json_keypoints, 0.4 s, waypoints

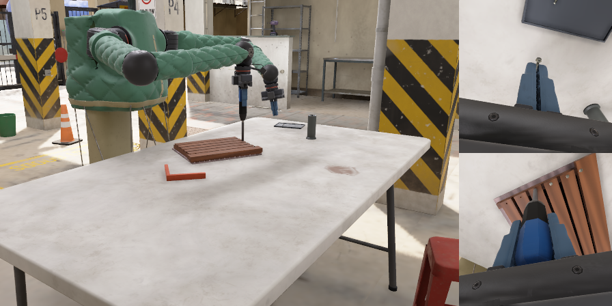R 676 -87 196, 0 0 -100, 65 -76 0, 31. L 671 346 80, 19 -5 -98, 98 8 18, 2. Base. Camera 1387 -1719 470, -41 87 -27, 90 43 0
{"right": {"points": [675.6, -87.0, 316.5, 659.3, -67.4, 196.5, 692.3, -106.3, 196.5]}, "left": {"points": [647.9, 352.9, 198.0, 681.4, 347.2, 82.4, 660.0, 345.4, 78.4]}, "base": [0.0, 0.0, 0.000]}

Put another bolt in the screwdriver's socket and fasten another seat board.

{"right": {"points": [674.0, -87.1, 311.8, 668.7, -79.3, 191.7, 681.6, -94.5, 191.8]}, "left": {"points": [619.1, 282.9, 203.4, 666.8, 267.4, 93.9, 648.8, 272.9, 87.1]}}
